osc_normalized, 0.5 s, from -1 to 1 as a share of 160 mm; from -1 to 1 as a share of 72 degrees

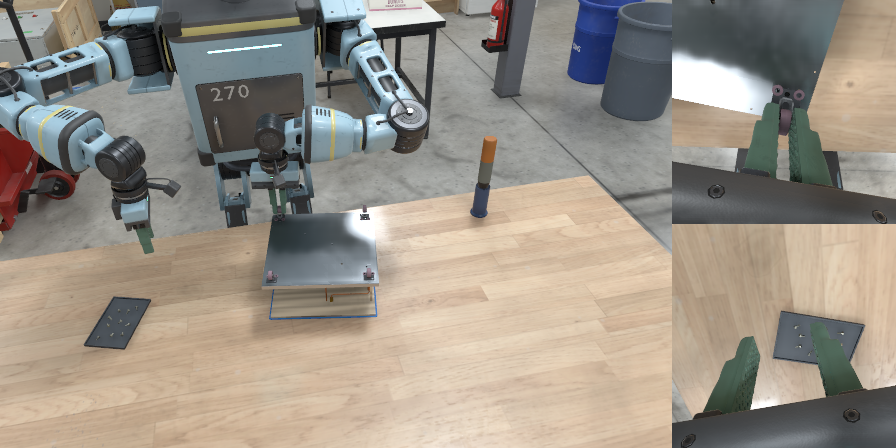R 421 -269 192, 0 0 -100, 100 9 0, 42. L 308 27 146, 0 -1 -100, -18 -98 1, 10. Base. Camera 1377 0 927, -77 12 -62, 18 98 -4

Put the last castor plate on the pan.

[0.000, 0.000, 0.000, 0.000, 0.000, 0.000, 0.23, -0.002, -0.006, -0.029, 0.000, 0.000, 0.000, 1.00, 0.000, 0.000, 0.000]
